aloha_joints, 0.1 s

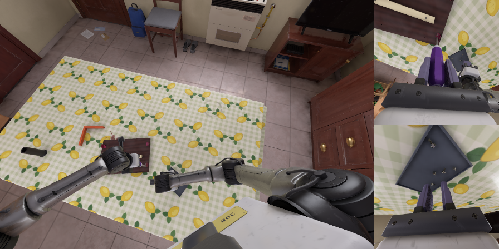R joints 12 3 -72 88 11 -106 -4, 226 34 45, -7 -28 -96, 97 -25 1, 22. L joints 67 44 -104 118 60 -73 62, 383 170 209, 1 -1 -100, -33 -94 0, 29. Torso joints 511. Base. Camera 209 -27 875, 32 -17 -93, -48 -88 0
[1.174, 0.761, -1.808, 2.064, 1.046, -1.274, 1.078, 0.30, 0.213, 0.049, -1.260, 1.539, 0.194, -1.856, -0.068, 0.23, 0.511, 0.000, 0.000, 0.000]

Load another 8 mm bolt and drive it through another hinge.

[1.172, 0.760, -1.808, 2.062, 1.046, -1.272, 1.076, 0.00, 0.214, 0.048, -1.260, 1.538, 0.194, -1.855, -0.068, 0.23, 0.512, 0.000, 0.000, 0.000]
